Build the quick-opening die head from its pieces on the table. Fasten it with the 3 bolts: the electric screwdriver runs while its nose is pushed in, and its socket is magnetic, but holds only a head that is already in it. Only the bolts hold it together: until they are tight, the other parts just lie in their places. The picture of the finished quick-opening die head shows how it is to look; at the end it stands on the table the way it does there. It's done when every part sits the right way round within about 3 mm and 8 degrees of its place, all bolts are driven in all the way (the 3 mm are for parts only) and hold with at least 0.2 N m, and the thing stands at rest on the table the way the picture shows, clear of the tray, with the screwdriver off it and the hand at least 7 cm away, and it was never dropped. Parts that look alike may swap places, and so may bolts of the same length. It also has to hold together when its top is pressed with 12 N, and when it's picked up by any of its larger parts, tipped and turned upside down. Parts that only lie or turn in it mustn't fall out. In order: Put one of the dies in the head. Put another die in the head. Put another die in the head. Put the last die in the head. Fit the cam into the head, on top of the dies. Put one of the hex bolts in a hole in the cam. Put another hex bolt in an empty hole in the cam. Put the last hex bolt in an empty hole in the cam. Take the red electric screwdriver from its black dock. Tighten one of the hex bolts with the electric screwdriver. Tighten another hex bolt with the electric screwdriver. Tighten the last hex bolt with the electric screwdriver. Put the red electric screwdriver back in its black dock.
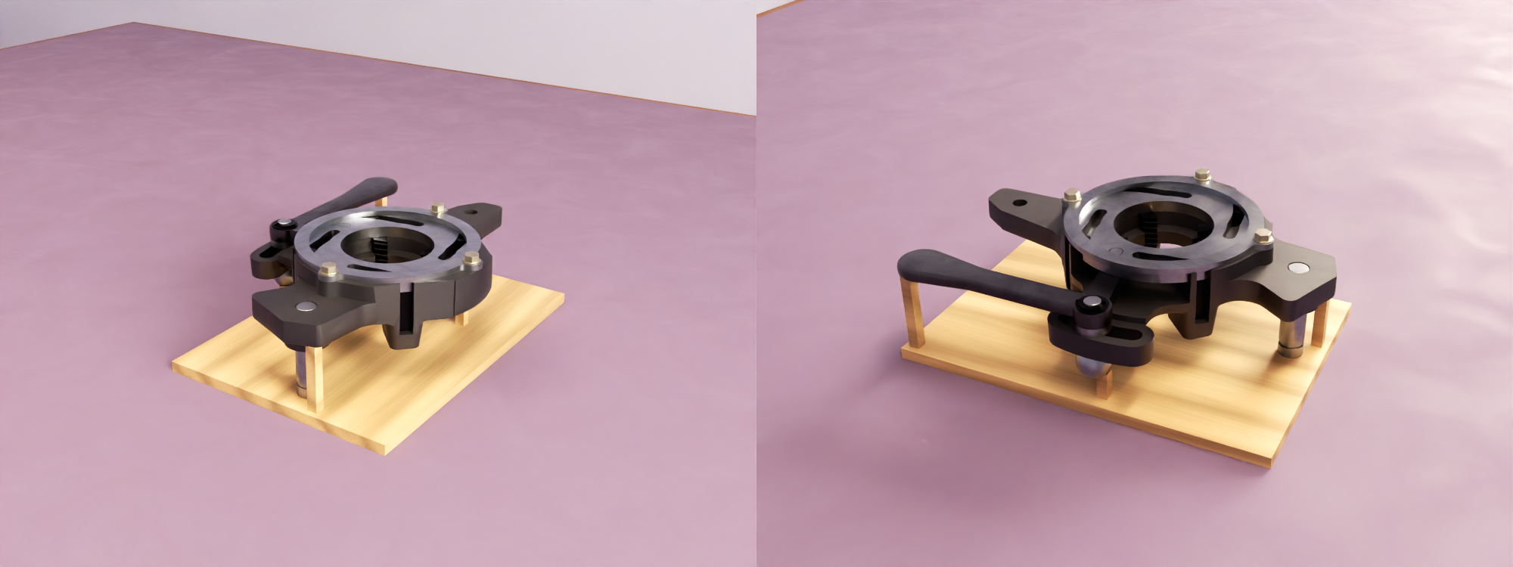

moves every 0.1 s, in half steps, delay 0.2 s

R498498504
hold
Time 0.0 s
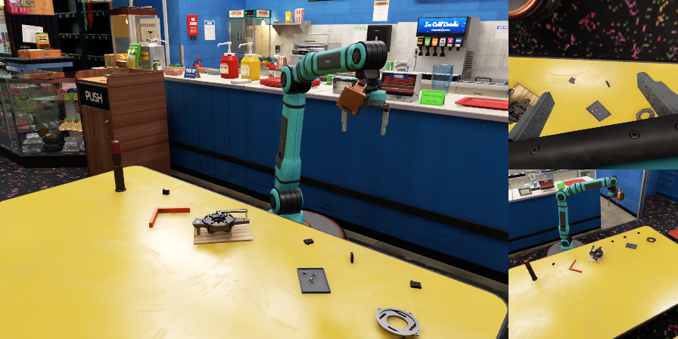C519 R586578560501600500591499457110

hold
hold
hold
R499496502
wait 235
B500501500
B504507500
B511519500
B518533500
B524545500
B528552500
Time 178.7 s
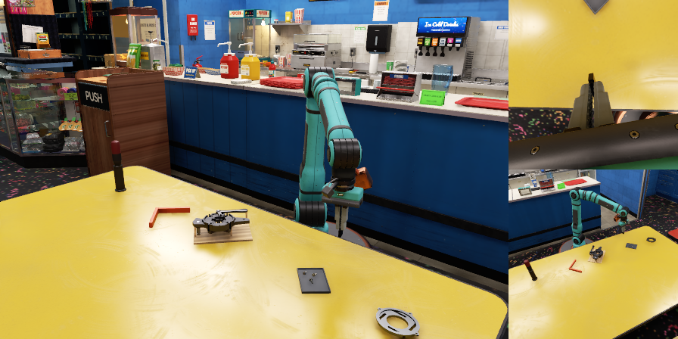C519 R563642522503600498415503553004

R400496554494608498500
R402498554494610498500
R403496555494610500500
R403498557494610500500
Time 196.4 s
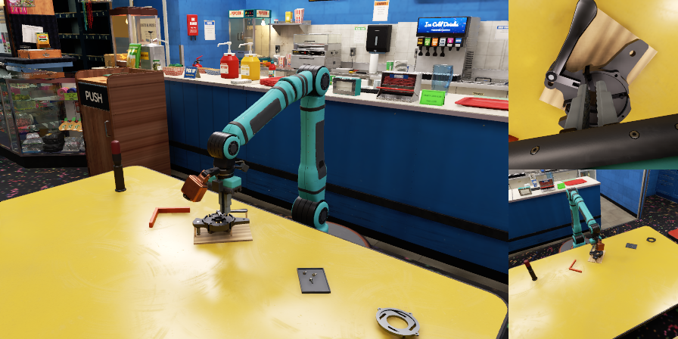C519 R475648562500600499579499439010

R597498402500500500540
R601502397498500499540
R602506395498500499540
R602506395498500499540
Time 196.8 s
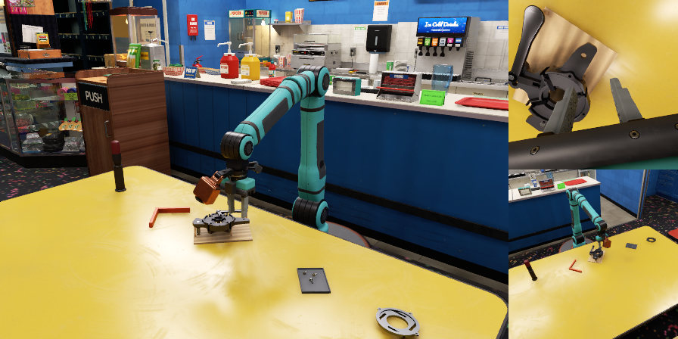C519 R490646548500600499579500439063

R604506396498500499527
R604506396498502499500
R605504394498504499500
R605504392498508499500
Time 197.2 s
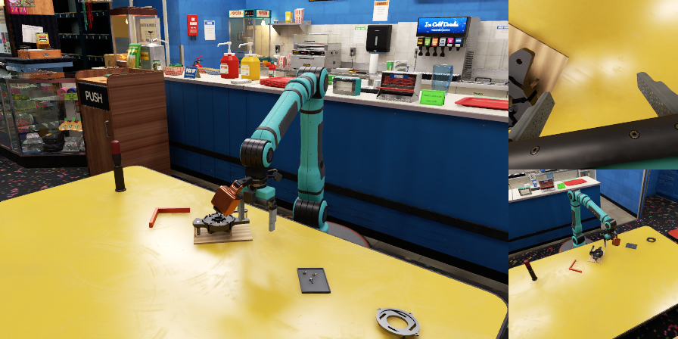C519 R503647533500600499579500439110

R606504390498510499500
R604506390498512499500
R604506391498514499500
R602506395498516499500
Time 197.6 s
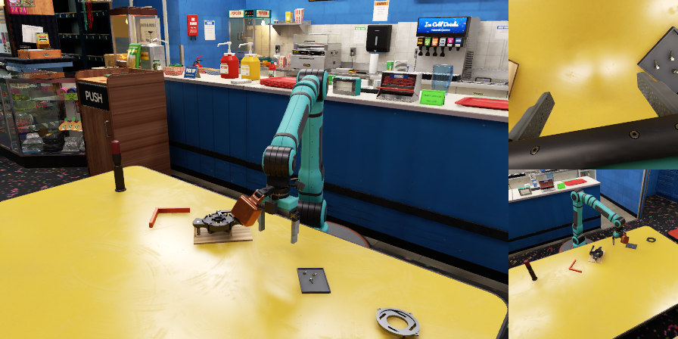C519 R519648517500600499577499436110

R599506396497520501500
R599506398496522500500
R601506397496526500500
R601506397496528500500
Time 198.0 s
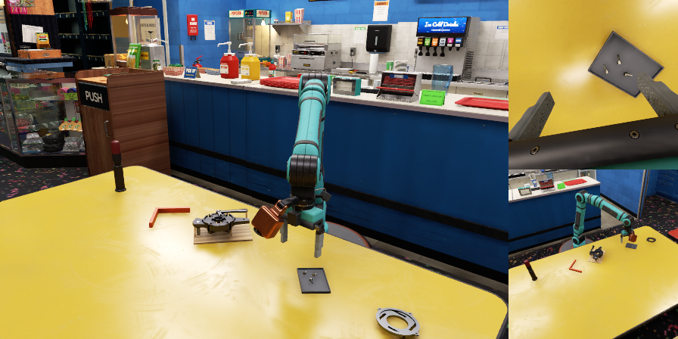C519 R534649500499600498571499429110

R599504396497530501500
R598504394497534501500
R600504394497536501500
R602506395497538501500
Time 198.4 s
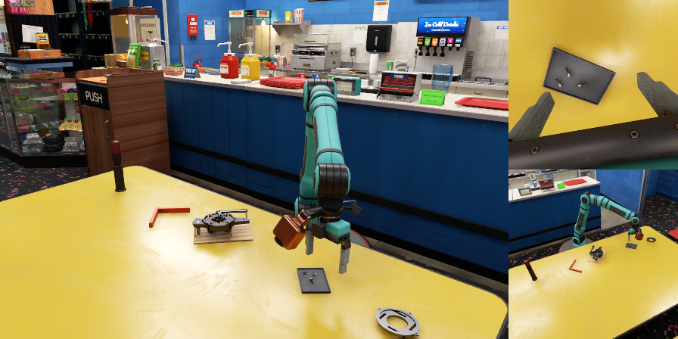C519 R549650484498600497560499420110

R602508400497538503500
R602508401497538503500
R602508401497538503500
R597506402497536503500
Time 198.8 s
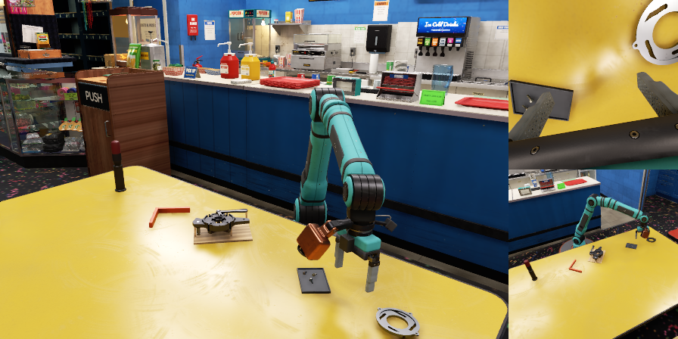C519 R565651468496600497542499409110

R593508407497534501500
R577512424497528501500
R552520448497520501500
R529520471
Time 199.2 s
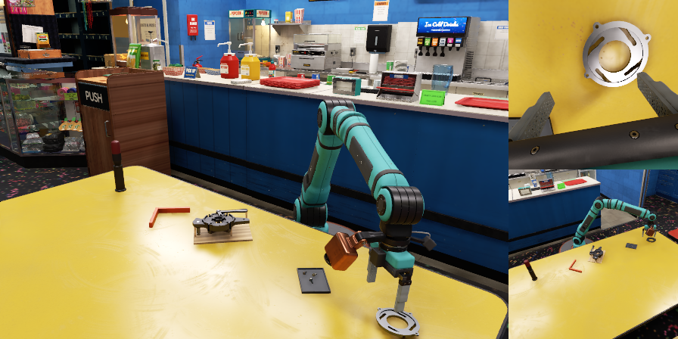C519 R580653452494600497524498403110

hold
hold
hold
hold
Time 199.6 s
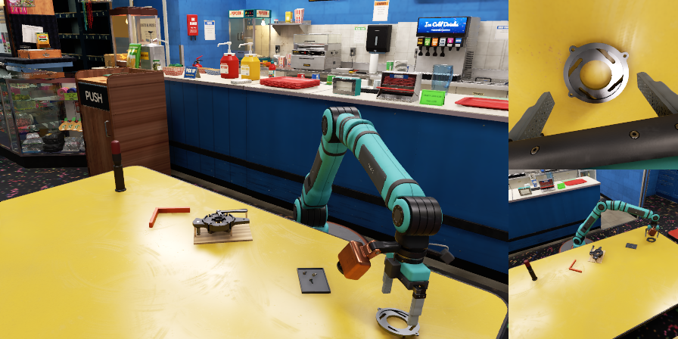C519 R585656447493600497518498402110

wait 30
R499502502
R498510499
R500524496498498499500
R499536493498496499500
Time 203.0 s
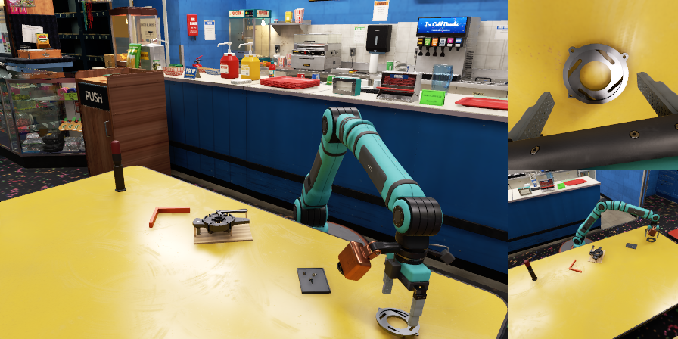C519 R585656447493600496518498402110

R499542493
R498538495
R498528499
hold
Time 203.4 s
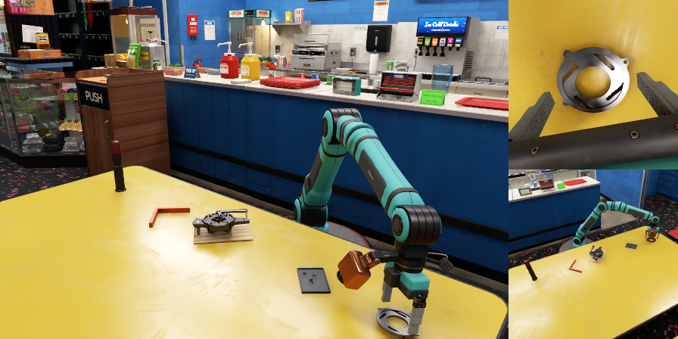C519 R585662446494600496519497402110

hold
hold
R499498502500500500475
hold
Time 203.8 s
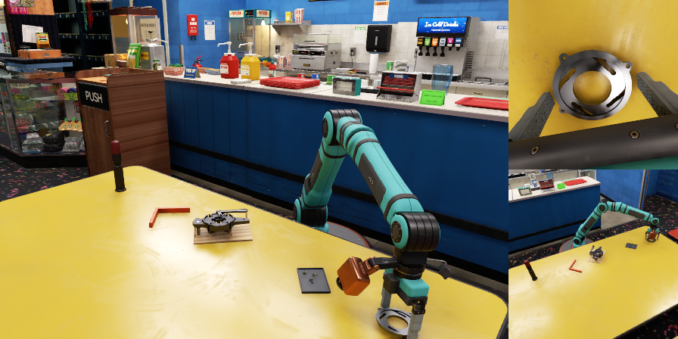C519 R585665445494600496519497402110

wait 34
R499492502
R499478502
R494460508500502500500
R480436522500510500500
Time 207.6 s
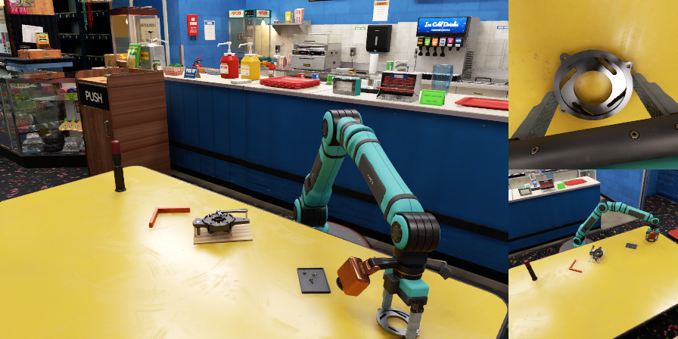C519 R585665445494600496519497402098

R459424541498520499500
R432428565499532497500
R411440584499542497500
R400452595499548497500
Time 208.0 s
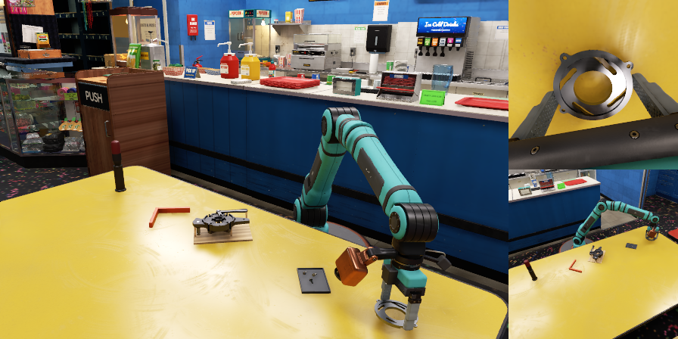C519 R583658447494600496516497401098

R396458600499550497500
R398462600499552497500
R397462602499552497500
R400462601501552498500
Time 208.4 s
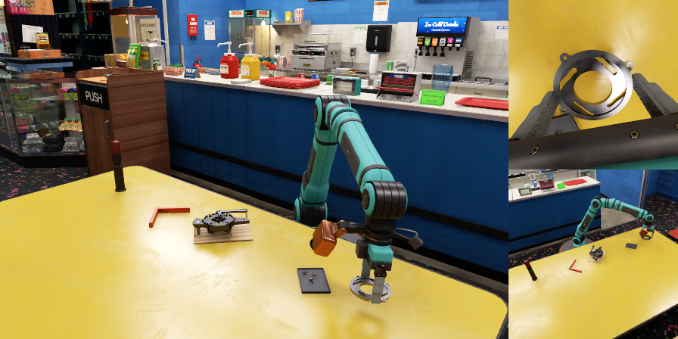C519 R567650462495600496489496401098

R398464600500552500500
R397466602498552499500
R394470603498552499500
R394472605498552499500
